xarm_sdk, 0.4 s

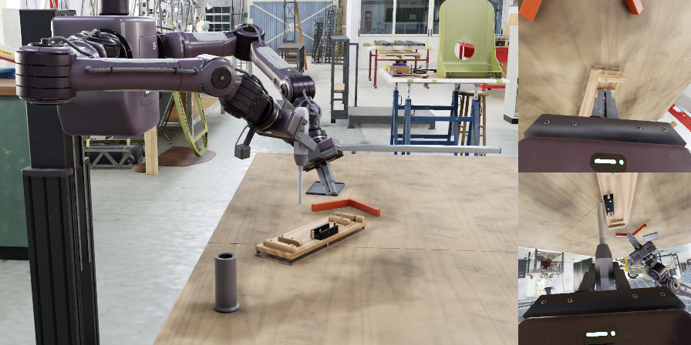R 512 -204 1015, 54 64 -54, -77 64 0, 29. L 572 54 852, 32 -43 -84, 85 -26 46, 2. Base. Camera 556 -1563 1265, -10 97 -22, 99 10 0
right.set_servo_cartesian([511.6, -204.2, 1015.3, 180.0, 57.2, -130.0])
right.set_gripper_position(226)
left.set_servo_cartesian([572.3, 54.4, 851.8, 151.4, 16.6, 64.1])
left.set_gripper_position(13)
base.move(0.0, 0.0, 0.0)

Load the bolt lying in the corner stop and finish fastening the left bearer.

right.set_servo_cartesian([511.0, -204.0, 1014.2, 179.8, 57.2, -130.1])
right.set_gripper_position(0)
left.set_servo_cartesian([565.1, 41.1, 856.5, 133.9, -0.1, 36.5])
left.set_gripper_position(0)
